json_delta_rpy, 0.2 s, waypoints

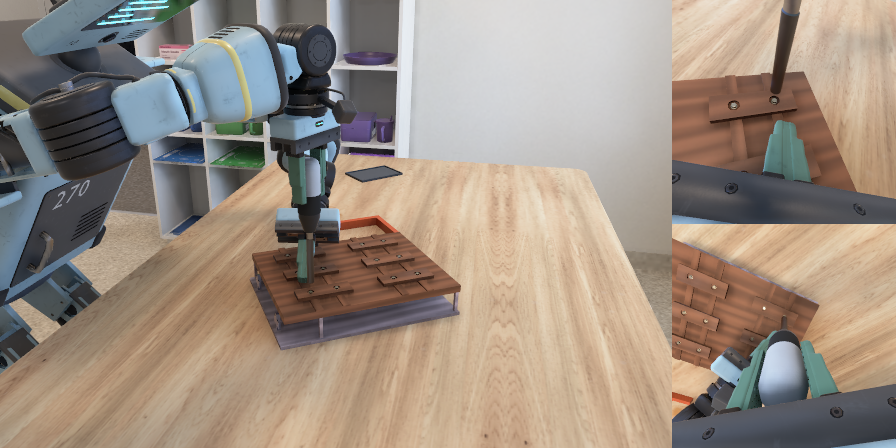R 584 -100 1000, 1 0 -100, -34 -94 0, 36. L 559 -59 835, 15 -79 -60, -98 -18 -1, 0. Base. Camera 837 -894 1286, -24 90 -38, 97 25 -1

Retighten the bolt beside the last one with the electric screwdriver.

{"right": {"position": {"x": -0.1, "y": -0.1, "z": 1.3}, "grip": 0.24}, "left": {"position": {"x": 0.1, "y": 0.0, "z": -1.0}, "rotation": {"roll": 0.2, "pitch": 0.0, "yaw": 0.0}}, "base": {"forward": -0.1, "left": 0.0, "turn_left": 0.0}}
